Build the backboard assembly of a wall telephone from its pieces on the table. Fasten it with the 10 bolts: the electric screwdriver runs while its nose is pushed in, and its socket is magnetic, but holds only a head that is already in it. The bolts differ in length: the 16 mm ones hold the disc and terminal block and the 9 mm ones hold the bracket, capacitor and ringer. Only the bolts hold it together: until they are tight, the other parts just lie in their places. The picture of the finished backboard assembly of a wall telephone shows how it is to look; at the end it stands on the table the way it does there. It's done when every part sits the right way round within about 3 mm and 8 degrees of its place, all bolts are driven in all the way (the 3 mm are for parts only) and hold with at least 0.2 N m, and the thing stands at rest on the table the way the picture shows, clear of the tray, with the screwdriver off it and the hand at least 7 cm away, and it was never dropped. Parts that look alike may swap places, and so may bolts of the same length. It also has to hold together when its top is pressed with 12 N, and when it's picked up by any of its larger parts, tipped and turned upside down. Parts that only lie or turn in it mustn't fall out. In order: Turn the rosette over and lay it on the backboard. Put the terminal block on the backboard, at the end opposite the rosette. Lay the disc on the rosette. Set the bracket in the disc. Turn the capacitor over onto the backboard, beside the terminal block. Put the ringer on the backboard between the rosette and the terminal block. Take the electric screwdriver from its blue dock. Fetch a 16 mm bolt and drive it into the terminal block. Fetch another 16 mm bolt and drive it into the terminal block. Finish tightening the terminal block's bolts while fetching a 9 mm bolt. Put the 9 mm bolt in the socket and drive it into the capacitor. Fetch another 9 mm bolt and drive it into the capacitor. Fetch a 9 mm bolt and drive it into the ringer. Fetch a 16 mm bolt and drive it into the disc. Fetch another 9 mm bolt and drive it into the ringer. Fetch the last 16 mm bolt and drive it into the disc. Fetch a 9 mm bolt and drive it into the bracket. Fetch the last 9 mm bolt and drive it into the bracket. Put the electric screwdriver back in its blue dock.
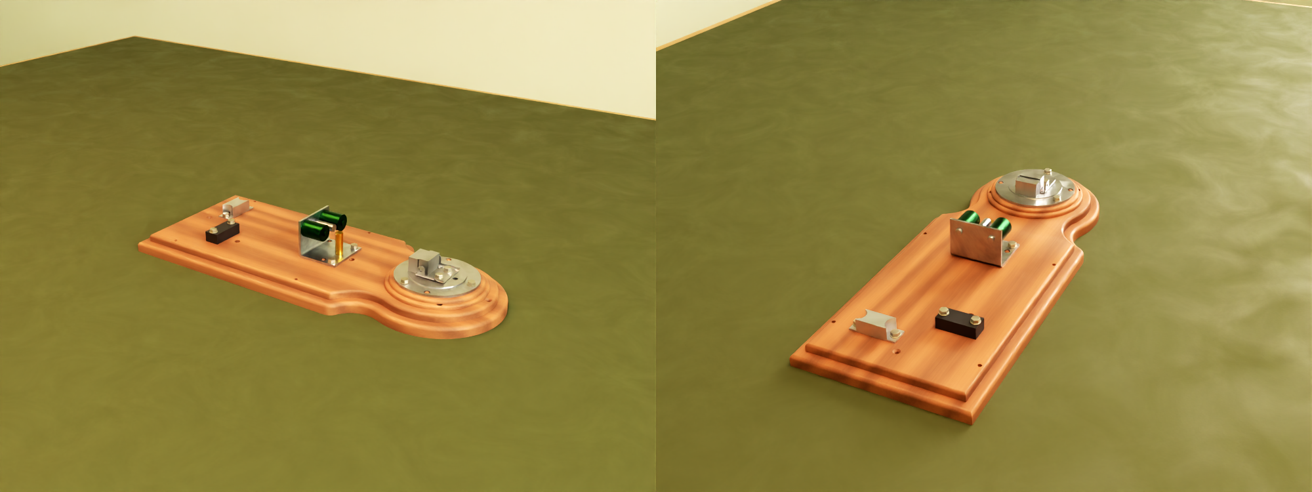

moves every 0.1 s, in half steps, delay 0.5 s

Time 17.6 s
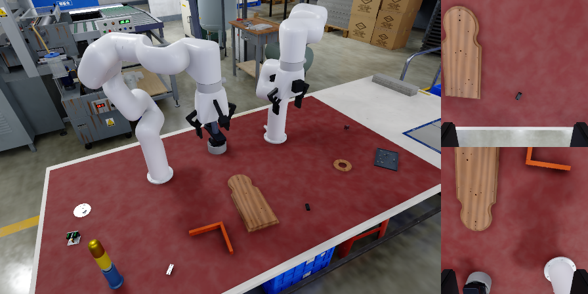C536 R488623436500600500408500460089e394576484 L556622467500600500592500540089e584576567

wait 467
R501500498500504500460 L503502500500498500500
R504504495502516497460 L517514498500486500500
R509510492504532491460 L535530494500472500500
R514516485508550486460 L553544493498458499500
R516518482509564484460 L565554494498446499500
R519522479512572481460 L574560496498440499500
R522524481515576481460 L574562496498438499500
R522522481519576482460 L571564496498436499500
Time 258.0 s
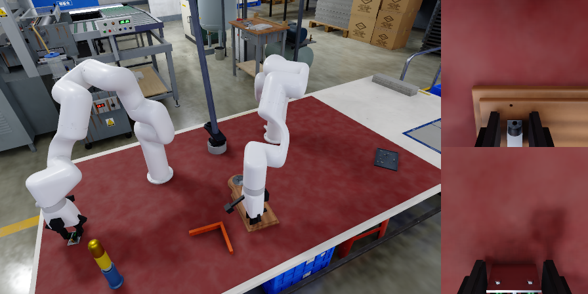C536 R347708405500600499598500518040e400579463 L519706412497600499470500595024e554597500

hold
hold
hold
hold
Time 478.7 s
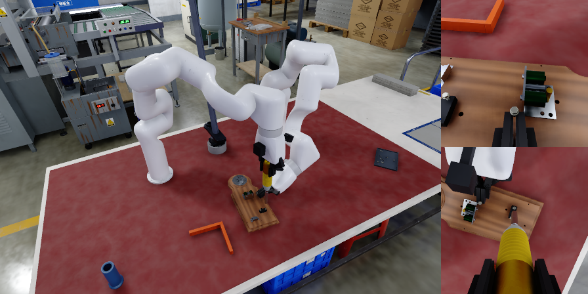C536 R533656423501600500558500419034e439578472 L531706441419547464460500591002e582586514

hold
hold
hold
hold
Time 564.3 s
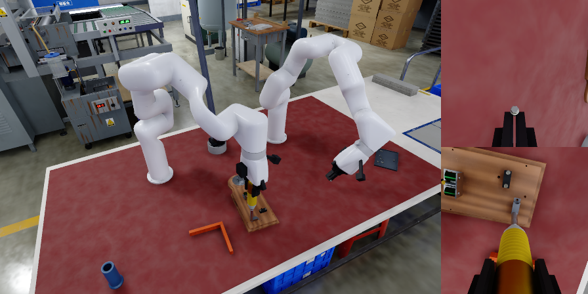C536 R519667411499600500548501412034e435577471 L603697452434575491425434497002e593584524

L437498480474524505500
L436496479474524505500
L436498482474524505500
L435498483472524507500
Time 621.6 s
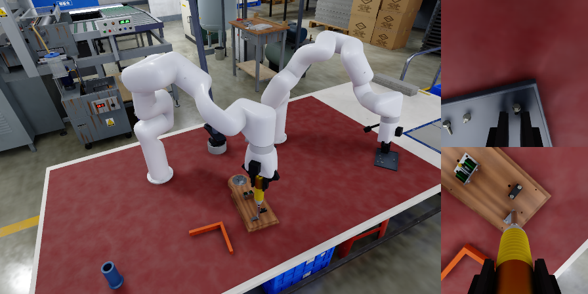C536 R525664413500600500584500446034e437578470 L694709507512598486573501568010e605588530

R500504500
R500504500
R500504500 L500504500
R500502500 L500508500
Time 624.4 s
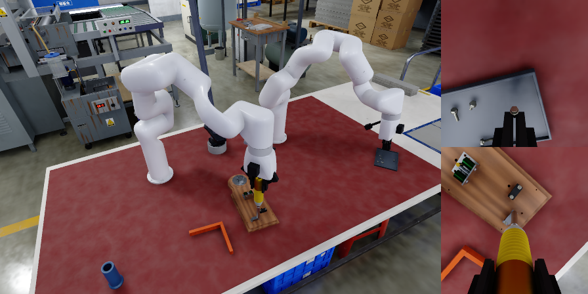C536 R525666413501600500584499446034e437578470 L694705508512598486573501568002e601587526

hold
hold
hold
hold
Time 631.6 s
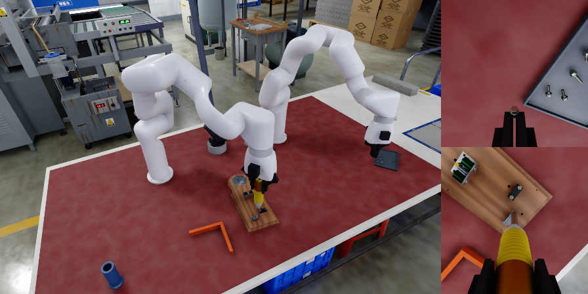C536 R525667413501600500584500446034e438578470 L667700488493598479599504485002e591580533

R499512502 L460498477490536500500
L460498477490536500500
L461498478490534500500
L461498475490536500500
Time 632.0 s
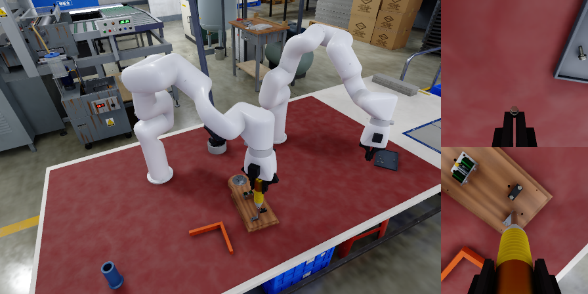C536 R525667413501600500584500446034e438578470 L658700483487596477591502458002e589579534

L460500477491536498500
L457498477488536499500
L459498478488536499500
L460500480488534499500
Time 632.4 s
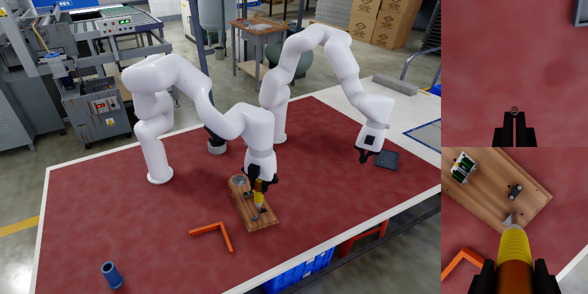C536 R525667413501600500584500446034e438578470 L650699478481595475576498435002e588578535

L460498477487534497500
L459498478487534497500
L459498478486534499500
L459498478486534499500
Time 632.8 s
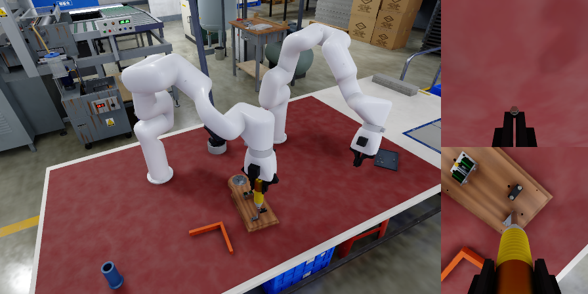C536 R525667413501600500584500446034e438578470 L641699473475593474555491417002e586578535

L456498479484534498500
L457498480485534496500
L460498480484534498500
L460498480484534498500
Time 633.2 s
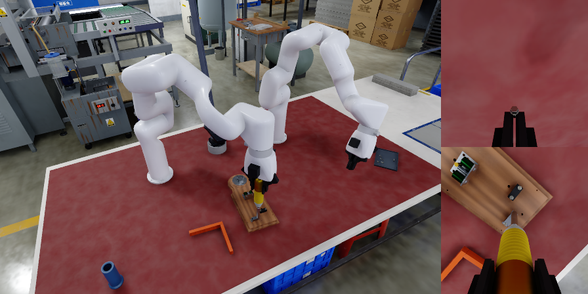C536 R525667413500600500585500447034e438578470 L632699468470591472532482407002e585577535

L457500480482532497500
L456500482482532497500
L457498480482532497500
L459496481482532497500
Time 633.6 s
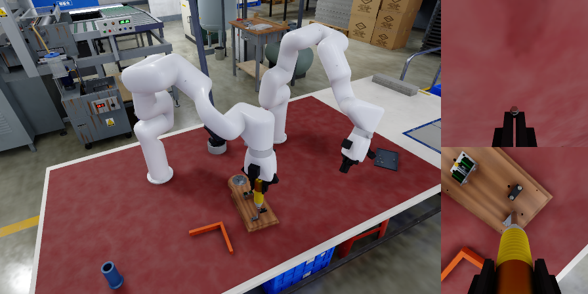C536 R525667413501600500584499446034e438578470 L622698463464588471506471405002e584577535

L458498483481532498500
L459498481480530497500
L456498482480532497500
L456498482480532497500
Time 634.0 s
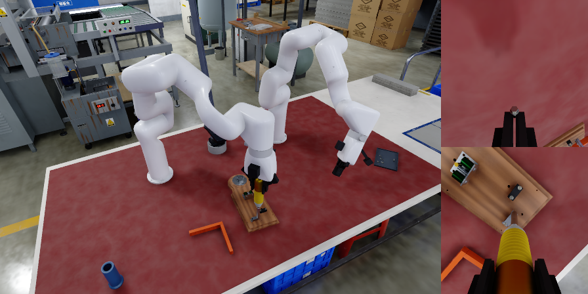C536 R525667413501600500584499446034e438578470 L613698459458585469482459411002e583577535

L459498484480530497500
L456500482478530496500
L458500483478528496500
L457498484478528496500
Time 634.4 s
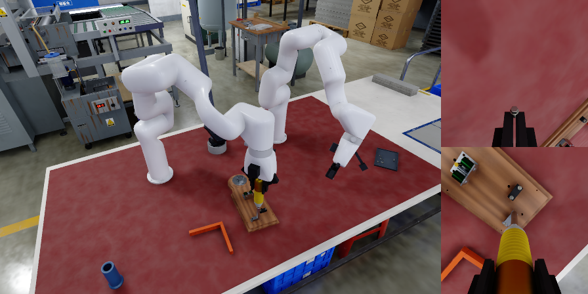C536 R525667413501600500584499446034e438578470 L604698455453582468460447425002e582577534

L457498484478528496500
L455498483476530495500
L457498484476528495500
L457498484475528496500
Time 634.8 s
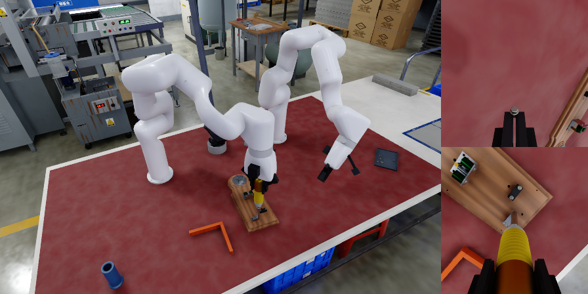C536 R525667413501600500584499446034e438578470 L595697451447578467443439445002e581577533

L455498483475528496500
L457498484475526496500
L457496484474528495500
L458498486475526496500
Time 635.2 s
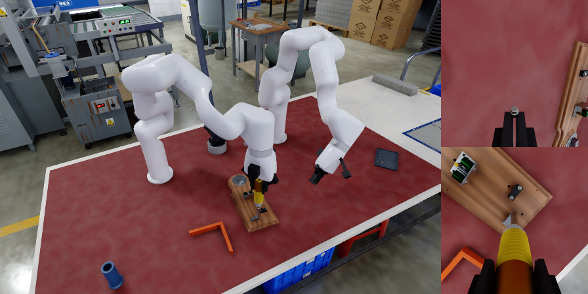C536 R525667413501600500584499446034e438578470 L585697448443575466431434470002e581577532

L457498484475526496500
L455498486474526495500
L454498488472526494500
L457498487474524495500
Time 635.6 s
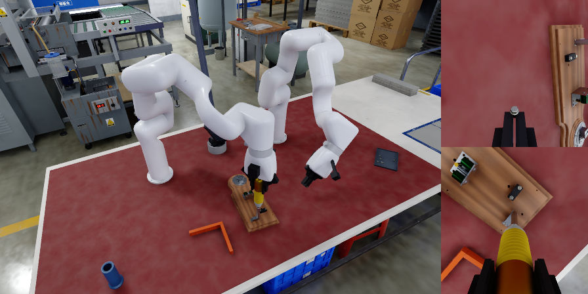C536 R525667413501600500584499446034e438578470 L575696444438570465426433498002e580578530

L454500488474524495500
L455498486471522495500
L454498488471522495500
L456498489471522495500
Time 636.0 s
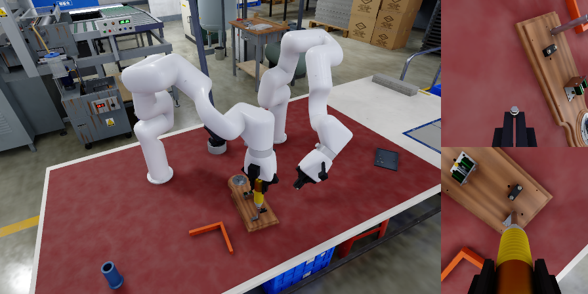C536 R525667413501600500584499446034e438578470 L566696441433565464426438526002e580579528

L457498487472522494500
L454498488471522495500
L454498488469522494500
L456498489469522494500
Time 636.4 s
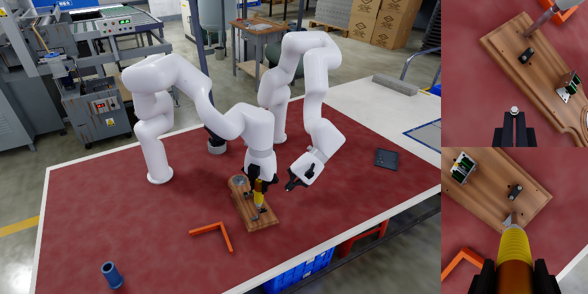C536 R525667413501600500584499446034e438578470 L556696438429560463431450551002e580580526

L453498489469522494500
L456498489471520495500
L453498489471520495500
L460502490474516495500
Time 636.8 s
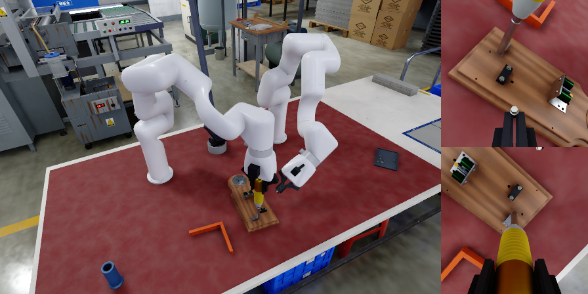C536 R525667413501600500584499446034e438578470 L546695435425555463439466572002e580581523

L470510493480514497500
L482522497488508499500
L492532497493504500500
L496538499
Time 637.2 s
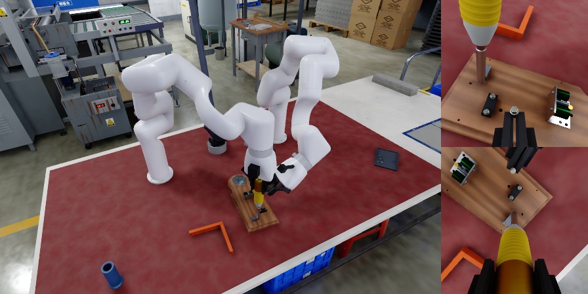C536 R525667413501600500584499446034e438578470 L536695433421550464452486586002e580583519

L500538500
L500530500
L502520501
L502512501
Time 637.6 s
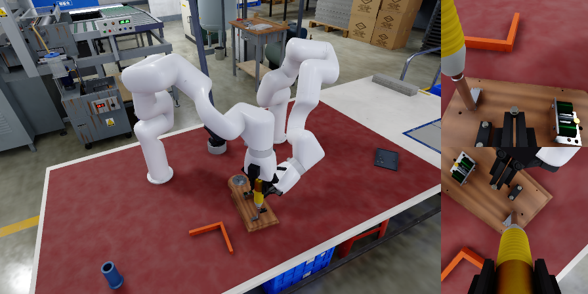C536 R525667413501600500584499446034e438578470 L530698431419547464459499591002e582586514

hold
hold
hold
hold
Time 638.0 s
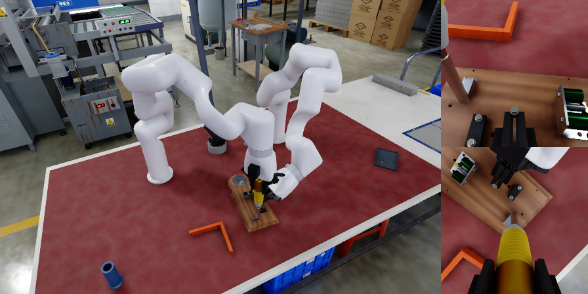C536 R525667413501600500584499446034e438578470 L530705431419547464459500591002e584590510

Le471496495
hold
hold
hold
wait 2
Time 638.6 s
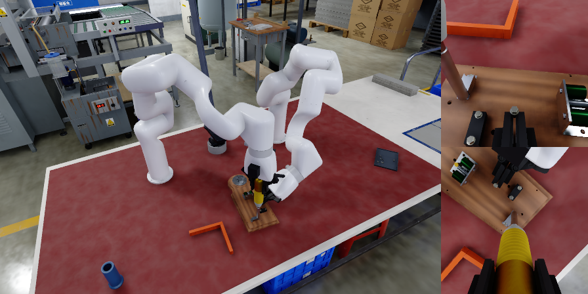C536 R525667413501600500584499446034e438578470 L530706431419546464459500591002e582589509

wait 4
R498504499498498499500
R498496499498494499500
R498490499
R500488500500498500500
R500474500500498500500
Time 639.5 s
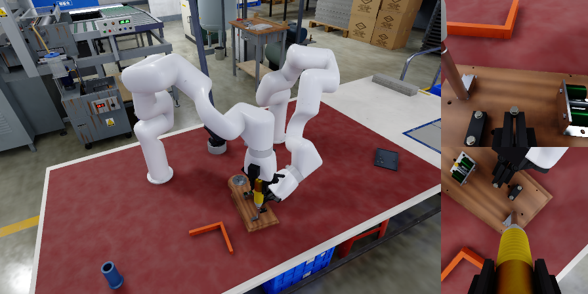C536 R525667413501600500584499446034e438578470 L530706431419547464459500591002e581589509

R500458500
R500460500
R500470500
R500478500
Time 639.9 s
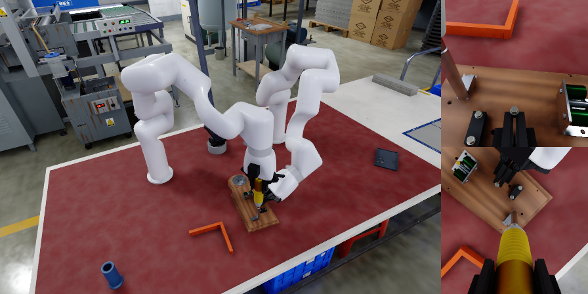C536 R525666413501600500586499449034e437578470 L530706431419547464459500591002e581589509

hold
hold
hold
hold
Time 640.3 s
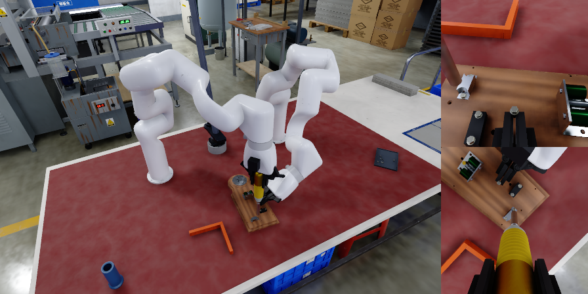C536 R524659413501600500586499449034e436577471 L530706431419547464459500591002e581589509

hold
hold
hold
hold
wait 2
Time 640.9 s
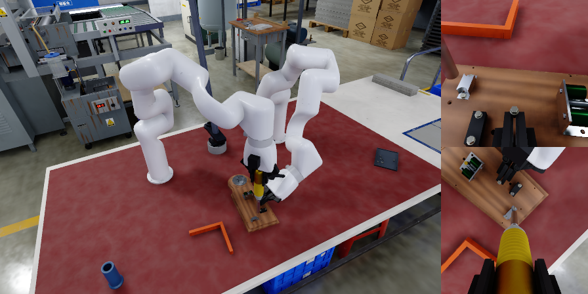C536 R525658413501600500586499449034e436577472 L530706431419547464459500591002e581589509

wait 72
L500500500
L503486500
R503494502 L511466496
R510480510500502500500 L523448487499500502500
R519464522500504500500 L534440488
R529446535500506500500 L550440498498500503500
R536436542500508500500 L556450512496502505500
R540434553499508502500 L549482532498502506500
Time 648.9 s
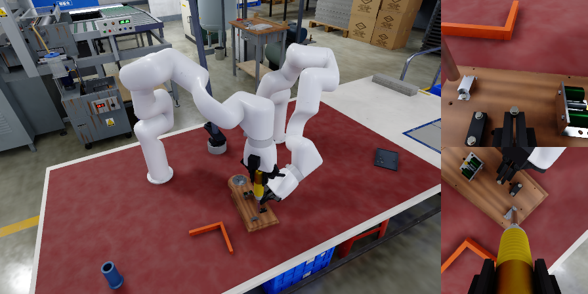C536 R525658414501600500586499449034e436577472 L531702431419547464459500591002e580587512

R542440560499508502500 L534504541498500506500
R544452564500508500500 L518516536
R538466552502510501500 L510512523498500503500
R530482540502508501500 L503508512
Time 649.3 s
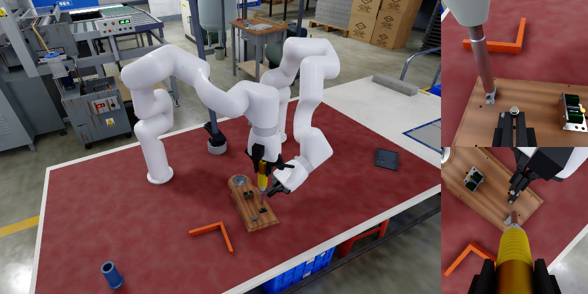C536 R530647420501600500584499445034e437577473 L541690431419545463459501591002e580582520

R519492527500504500500
R509496512
hold
hold
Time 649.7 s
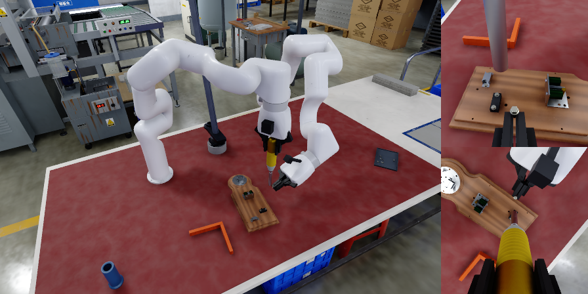C536 R539637433500600500580500440034e440578473 L546692438417542462459501591002e581581522

hold
hold
hold
hold
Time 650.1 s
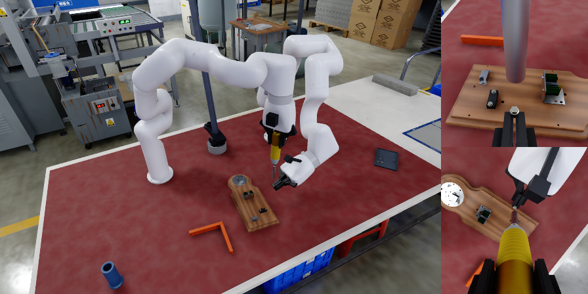C536 R542636437500600500579500438034e442579474 L546692438417541462459501591002e581581522

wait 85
R500502500
R500514500500502500500
R500526500500504500500
R503528500500504500500
R503522500
R500516500
R500512500
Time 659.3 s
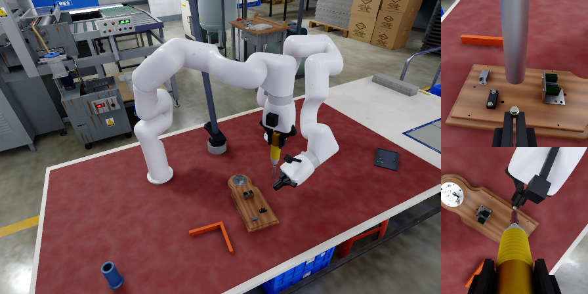C536 R542637437500600500579500438034e442579474 L546692438417541462459501591002e581581522

R500506500
hold
L500498500
hold
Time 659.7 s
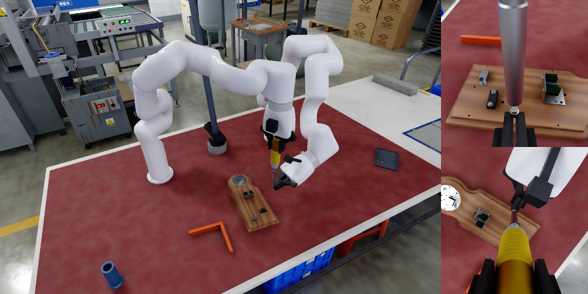C536 R542643437500600500577500436034e442579474 L546692438417541462459501591002e581581522

hold
hold
hold
hold
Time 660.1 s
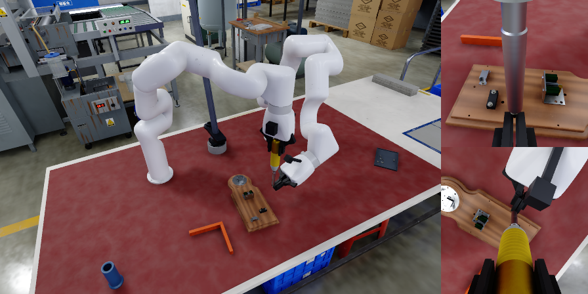C536 R542644437500600500577500436034e442579474 L546692438417541462459501591002e581581522

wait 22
R498498499
R496498499500500497500
hold
hold
R500500500
R500504500
R500504500
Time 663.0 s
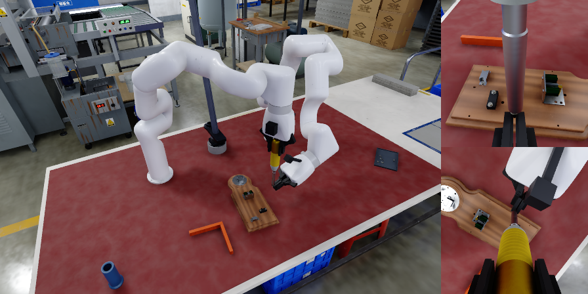C536 R542644437501600500577499436034e441578474 L546692438417541462459501591002e581581522

hold
R500500500500506500500
R500500500500514500500
R500500500500516500500
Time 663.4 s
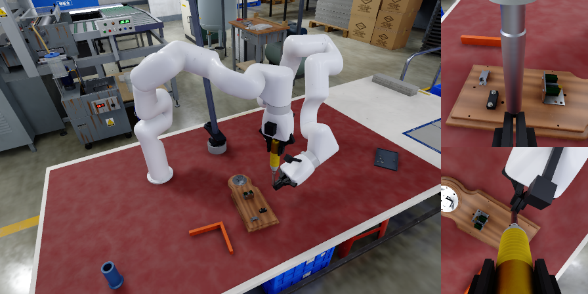C536 R542645437501600500577499436034e441578474 L546692438417541462459501591002e581581522

R500500500500518500500
R500500500500518500500
R500496500500514500500
R500496500500510500500
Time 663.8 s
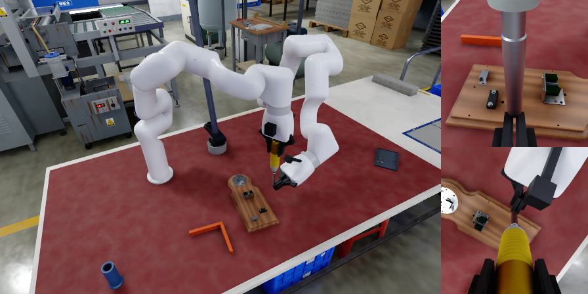C536 R542645437501600500574499433034e441578474 L546692438417542462459501591002e581581522

hold
hold
hold
hold
